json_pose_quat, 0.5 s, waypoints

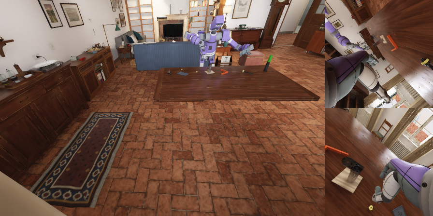R 578 -201 950, 1 0 -100, 97 23 1, 17, tips 17 25 107, 17 69 108, 6 43 74, -10 40 66. L 523 384 973, 98 -15 -15, 18 97 15, 96, tips 15 12 123, 21 -106 124, 4 -106 126, -13 -107 122. Base. Camera 2598 -624 1571, -80 -9 -59, -7 100 -5
{"right": {"position": [0.578, -0.201, 0.950], "rotation": [0.004, 0.619, 0.785, 0.004], "gripper": 0.017, "thumb": [0.017, 0.025, 0.107], "index": [0.017, 0.069, 0.108], "middle": [0.006, 0.043, 0.074], "ring": [-0.010, 0.040, 0.066]}, "left": {"position": [0.523, 0.384, 0.973], "rotation": [0.652, 0.118, 0.749, -0.001], "gripper": 0.096, "thumb": [0.015, 0.012, 0.123], "index": [0.021, -0.106, 0.124], "middle": [0.004, -0.106, 0.126], "ring": [-0.013, -0.107, 0.122]}, "base": [0.000, 0.000, 0.000]}

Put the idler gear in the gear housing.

{"right": {"thumb": [0.017, 0.024, 0.107]}, "left": {"rotation": [0.651, 0.118, 0.749, -0.002], "ring": [-0.013, -0.106, 0.121]}, "base": [-0.001, -0.066, 0.001]}
